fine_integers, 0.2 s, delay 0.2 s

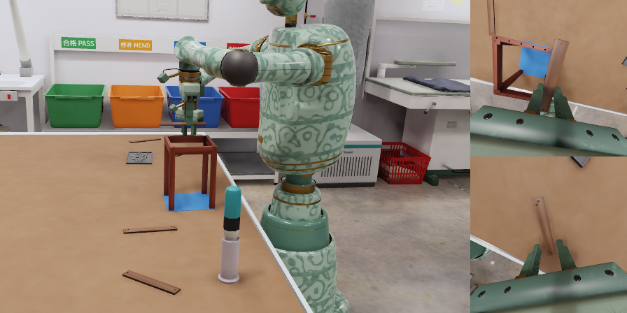R 363 -356 59, 0 0 -100, 73 -68 0, 32. L 424 142 244, 0 0 -100, 4 -100 0, 22. Base. Camera 604 1670 588, -20 -94 -28, -98 20 5
36253,-35582,5896,28807,12457,33,3181,42361,14216,24377,-31405,-644,64,2179,0,0,0

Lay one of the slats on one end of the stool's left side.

36286,-35530,5921,28788,12503,33,3181,42154,14141,23929,-31413,-648,68,1626,15,-18,0
